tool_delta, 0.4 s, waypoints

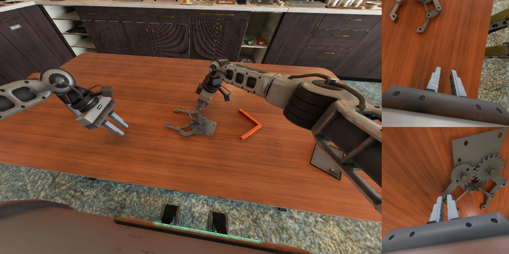R 41 425 456, -29 95 10, -32 0 -95, 10. L -255 375 284, 42 90 -6, -14 0 -99, 24. Base. Head 8 52. Camera 1238, 0 79 62, 100 0 0

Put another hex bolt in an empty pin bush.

R501500502500500500490 L501499500 B500500500 E500500
